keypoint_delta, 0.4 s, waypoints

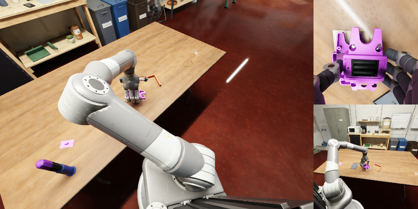R -154 681 552, 0 100 -1, 2 -1 -100, 76, tips 0 -53 175, 30 45 178, 0 46 178, -30 45 178. Base. Camera 748, 0 82 57, 100 0 0

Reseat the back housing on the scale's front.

R500500500500499485500500515t500526496i500486498m500483498r500486498
